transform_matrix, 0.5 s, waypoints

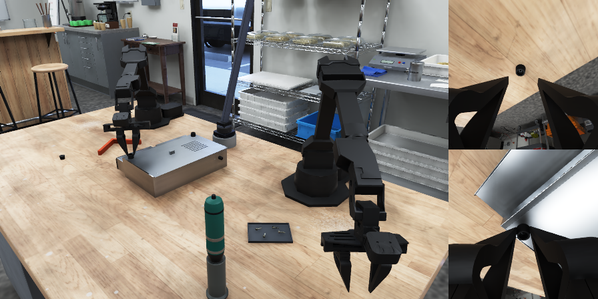R 418 -35 95, 15 20 -97, -78 63 2, 18. L 410 778 62, 21 18 -96, -67 74 -1, 40. Camera 943 953 587, -64 -65 -41, -71 71 -2
right matrix: -0.614 -0.775 0.146 0.418 -0.748 0.631 0.205 -0.035 -0.251 0.016 -0.968 0.095; gripper: 0.018
left matrix: -0.714 -0.670 0.206 0.410 -0.645 0.743 0.179 0.778 -0.272 -0.005 -0.962 0.062; gripper: 0.040

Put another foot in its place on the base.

right matrix: -0.611 -0.778 0.147 0.418 -0.750 0.628 0.207 -0.035 -0.253 0.016 -0.967 0.093; gripper: 0.033
left matrix: -0.714 -0.670 0.205 0.410 -0.646 0.743 0.178 0.778 -0.271 -0.005 -0.962 0.062
